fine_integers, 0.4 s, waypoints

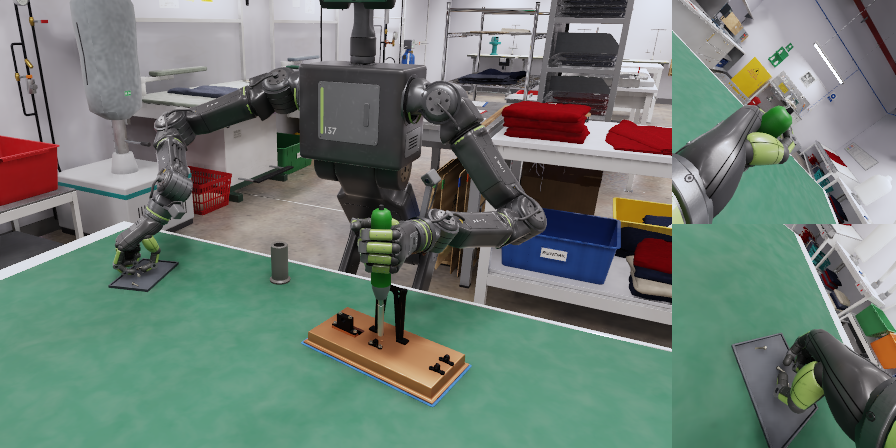R 487 -345 6, 0 0 -100, 82 -58 0, 3, tips 17 34 106, 18 60 108, 7 44 75, -10 41 66, -21 39 59. L 564 222 241, 59 -81 6, -80 -59 -13, 0, tips 36 -63 103, 20 -36 70, 6 -34 70, -9 -31 65, -22 -29 63. Base. Camera 1270 567 562, -83 -42 -36, -46 89 1
48684,-34524,557,-27868,-14449,-85,334,1724,3365,10646,1810,6018,10775,669,4379,7457,-961,4051,6590,-2124,3908,5950,56396,22197,24112,15778,-9300,17869,0,3550,-6321,10279,1970,-3596,7008,555,-3446,7002,-899,-3071,6541,-2160,-2948,6318,0,0,0

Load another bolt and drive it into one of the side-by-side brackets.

48633,-34457,109,-27835,-14581,-80,361,1734,3306,10642,1815,6064,10757,666,4387,7476,-1045,4101,6537,-2086,3912,5900,56359,22176,24184,15835,-9377,17836,0,3424,-6647,10122,2070,-4391,5602,552,-4523,5764,-1091,-4362,5424,-2066,-3947,4718,-11,-43,1
